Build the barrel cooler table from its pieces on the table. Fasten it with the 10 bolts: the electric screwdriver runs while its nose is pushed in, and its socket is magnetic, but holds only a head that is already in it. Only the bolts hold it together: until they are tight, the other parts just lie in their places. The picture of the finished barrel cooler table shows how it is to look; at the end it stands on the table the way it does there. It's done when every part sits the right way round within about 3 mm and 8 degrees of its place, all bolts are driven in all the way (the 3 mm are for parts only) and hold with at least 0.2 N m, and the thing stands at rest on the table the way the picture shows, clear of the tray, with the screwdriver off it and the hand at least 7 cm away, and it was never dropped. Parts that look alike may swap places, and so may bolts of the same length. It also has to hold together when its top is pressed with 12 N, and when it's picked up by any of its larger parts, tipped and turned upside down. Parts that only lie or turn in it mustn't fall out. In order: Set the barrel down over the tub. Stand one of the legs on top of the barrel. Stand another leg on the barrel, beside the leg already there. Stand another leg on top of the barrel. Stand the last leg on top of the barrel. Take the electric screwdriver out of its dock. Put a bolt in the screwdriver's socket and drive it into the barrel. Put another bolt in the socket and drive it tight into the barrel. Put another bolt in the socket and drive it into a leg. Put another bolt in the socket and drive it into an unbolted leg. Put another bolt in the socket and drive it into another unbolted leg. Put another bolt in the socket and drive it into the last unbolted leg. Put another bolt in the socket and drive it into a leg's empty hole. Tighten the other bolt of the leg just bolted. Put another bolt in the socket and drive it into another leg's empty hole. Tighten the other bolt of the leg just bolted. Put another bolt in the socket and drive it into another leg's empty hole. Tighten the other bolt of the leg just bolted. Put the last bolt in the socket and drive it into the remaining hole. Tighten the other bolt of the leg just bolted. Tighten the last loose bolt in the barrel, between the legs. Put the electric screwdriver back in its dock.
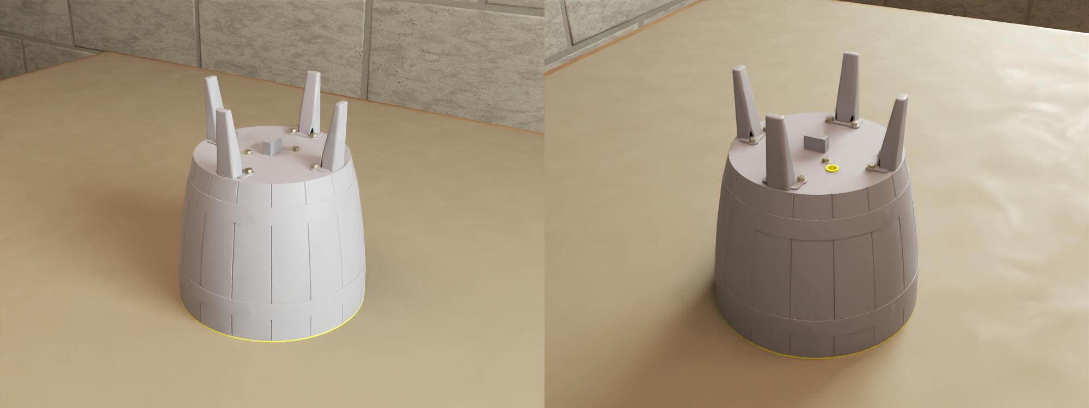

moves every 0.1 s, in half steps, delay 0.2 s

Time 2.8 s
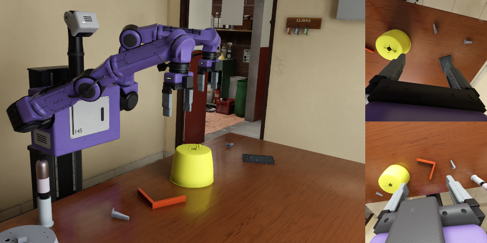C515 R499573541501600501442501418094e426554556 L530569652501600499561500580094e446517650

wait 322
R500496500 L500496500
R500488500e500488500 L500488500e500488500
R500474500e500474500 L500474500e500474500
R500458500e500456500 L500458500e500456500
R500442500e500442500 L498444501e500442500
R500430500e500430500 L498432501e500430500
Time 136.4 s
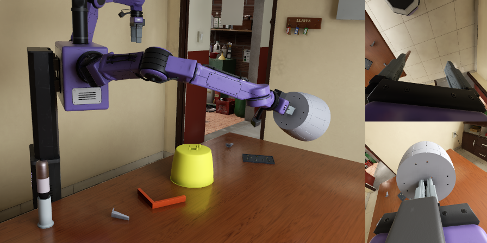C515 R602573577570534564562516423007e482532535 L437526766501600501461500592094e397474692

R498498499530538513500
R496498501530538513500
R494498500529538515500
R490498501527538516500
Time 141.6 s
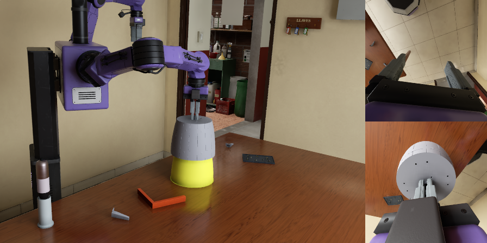C515 R516593604502600500400502501007e476524531 L437526766501600501461500592094e397474692

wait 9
R502508499
R504522499
R505538497
R505548497
R503552497
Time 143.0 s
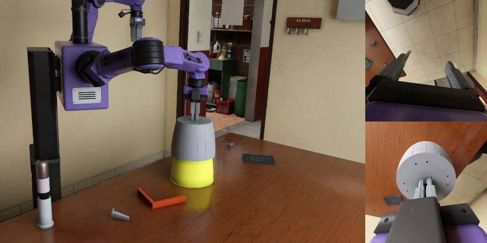C515 R516594604502600500400502501007e477524531 L437526766501600501461500592094e397474692

R501552498
R499552498
R500552500
R500552500
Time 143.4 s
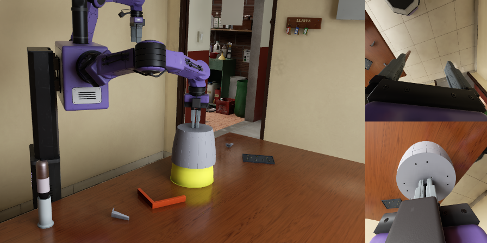C515 R517602604501600500400501501007e478526532 L437526766501600501461500592094e397474692

R500554500
R500548500
R499540498
R499528498
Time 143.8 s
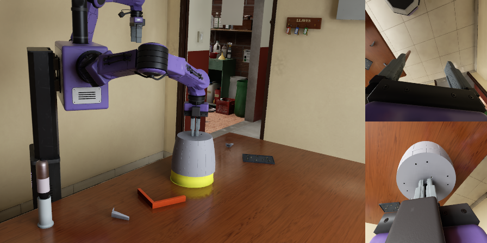C515 R517611604501600500400501501007e480528533 L437526766501600501461500592094e397474692

hold
hold
hold
hold
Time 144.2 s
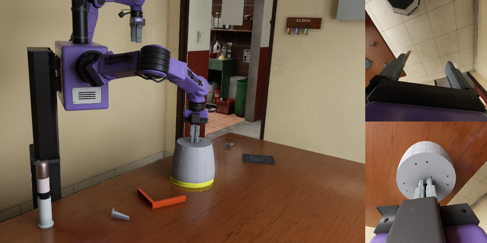C515 R517617604501600500400501501007e481530534 L437526766501600501461500592094e397474692

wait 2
R502500499498500499500
R500502500
hold
R500504500
R500504500
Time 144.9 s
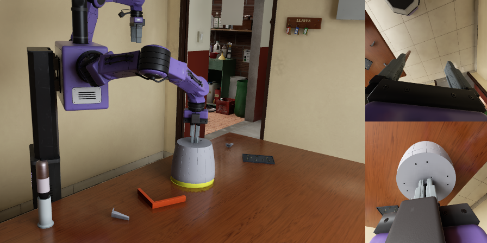C515 R517617604502600500400502501007e481530534 L437526766501600501461500592094e397474692

R500504500
R500504500
R500504500
R500504500
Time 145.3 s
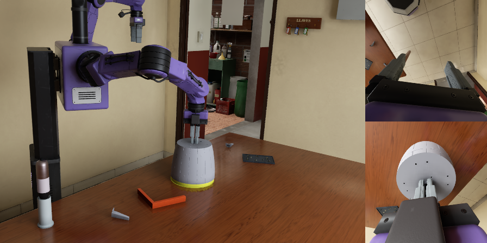C515 R517618604502600499400502501007e481530534 L437526766501600501461500592094e397474692

R500504500
R499504498
R499504498
R499506498
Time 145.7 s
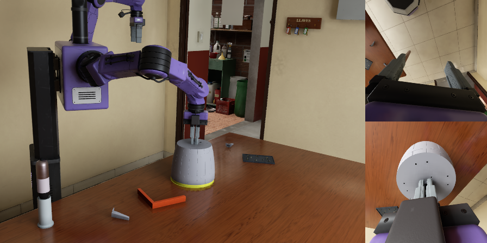C515 R517618604502600499400502501007e481530534 L437526766501600501461500592094e397474692

R499508498
hold
R502500499
hold
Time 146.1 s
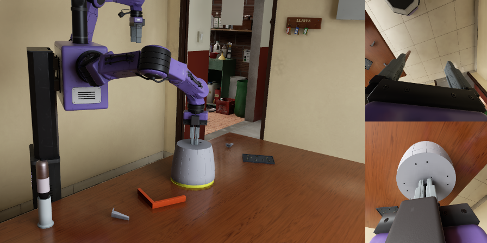C515 R517619603502600500400502501007e481530534 L436526766501600501461500592094e397474692

hold
hold
R500498500
hold
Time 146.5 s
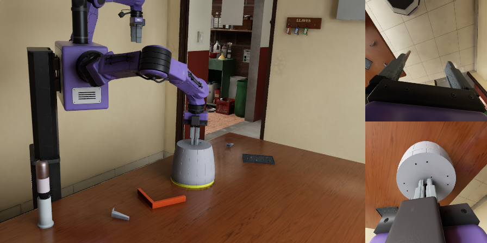C515 R517619603502600499400502501007e481530534 L437526766501600501461500592094e397474692

hold
R500500500500498500500
R502502499500496500500
R502502499500498500500
R500502500498502501500
R501504502498506501500
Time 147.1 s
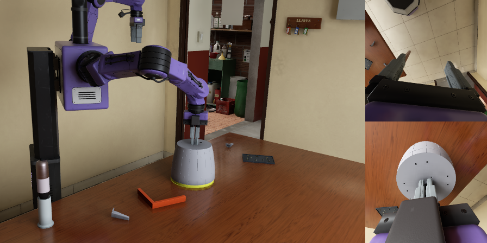C515 R517619603502600500400502501007e481530534 L437526766501600501461500592094e397474692

R499504502498508501500
hold
R498502501500502500500
R498502499500496500500
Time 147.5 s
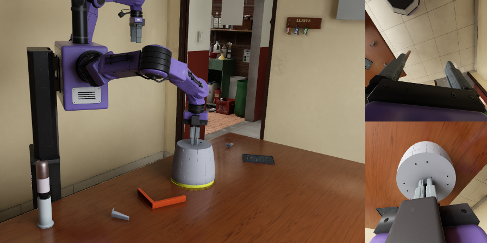C515 R517619604502600499400502503007e482530535 L437526766501600501461500592094e397474692

R499502496500492500500
hold
R501502496
R501502498500502500500
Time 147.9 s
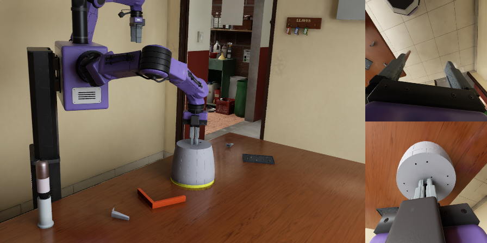C515 R517619604502600499400502501007e482530535 L437526767501600501461500592094e397474692

R503502497500506500500
R504502499500508500500
R504502501
R505502503499500498500
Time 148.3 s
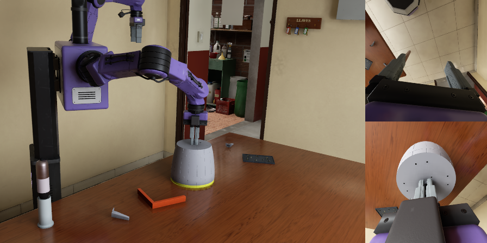C515 R517619603501600499400501501007e481530534 L437526767501600501461500592094e397474692

R503502503499496498500
R503502503499492498500
R499500502
R496498501500498500500
